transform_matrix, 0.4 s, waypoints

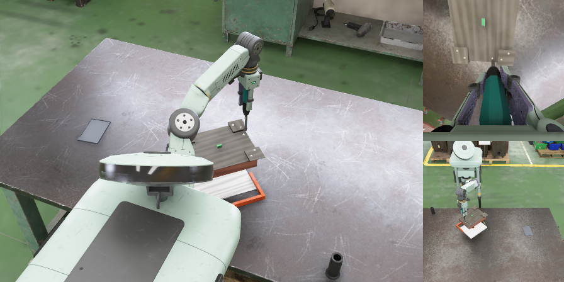R 842 24 334, 0 0 -100, 71 71 0, 27. Base. Camera -468 -399 1448, 67 29 -69, 39 -92 -1
matrix: -0.707 0.707 -0.001 0.842 0.707 0.707 -0.002 0.024 0.000 -0.002 -1.000 0.334; gripper: 0.027
base: 0.000 0.000 0.000

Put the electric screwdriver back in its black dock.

matrix: -0.707 0.707 -0.001 0.842 0.707 0.707 -0.001 0.024 0.000 -0.002 -1.000 0.335; gripper: 0.000
